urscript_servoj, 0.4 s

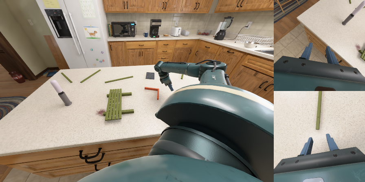R joints 57 85 -72 76 66 -98 -46, 280 -680 93, -44 -36 -83, -61 79 -1, 45. L joints 108 69 -98 125 70 -66 -128, 490 248 261, 63 -11 -77, -17 -98 0, 45. Torso joints 348. Base. Head -48 39. Camera 87 -63 527, 53 -57 -63, -74 -67 0
servoj([0.9898, 1.4893, -1.2588, 1.3240, 1.1497, -1.7074, -0.8028]) # right
rq_move(150) # right
servoj([1.8783, 1.1972, -1.7088, 2.1820, 1.2213, -1.1584, -2.2381]) # left
rq_move(151) # left
set_torso([0.348])
set_base([0.000, 0.000, 0.0000])
set_head([-0.8299, 0.6782])

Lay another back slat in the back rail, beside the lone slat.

servoj([1.0173, 1.4028, -1.3164, 0.9933, 1.2243, -1.6870, -0.8036]) # right
servoj([1.8718, 1.1987, -1.7133, 2.1848, 1.2111, -1.1525, -2.2336]) # left
set_torso([0.352])
set_base([0.000, 0.000, -0.0004])
set_head([-0.8289, 0.6782])
